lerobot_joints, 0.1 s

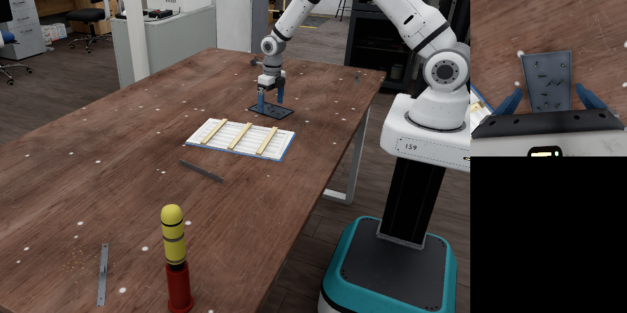R joints 98 45 100 0 36 5, -17 -546 26, 0 0 -100, -98 22 0, 110. Torso joints 463. Base. Camera 1252 -32 603, -76 -40 -51, -46 89 0
{"j1.pos": 98.0, "j2.pos": 44.9, "j3.pos": 100.0, "j4.pos": -0.4, "j5.pos": 35.7, "j6.pos": 4.7, "grip.pos": 100, "t1.pos": 462.6, "forward.pos": 0.0, "left.pos": 0.0, "turn_left.pos": 0.0}

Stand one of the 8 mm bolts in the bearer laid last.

{"j1.pos": 98.0, "j2.pos": 42.2, "j3.pos": 100.3, "j4.pos": -0.4, "j5.pos": 38.2, "j6.pos": 4.7, "grip.pos": 100, "t1.pos": 462.6, "forward.pos": 0.0, "left.pos": 0.0, "turn_left.pos": 0.0}
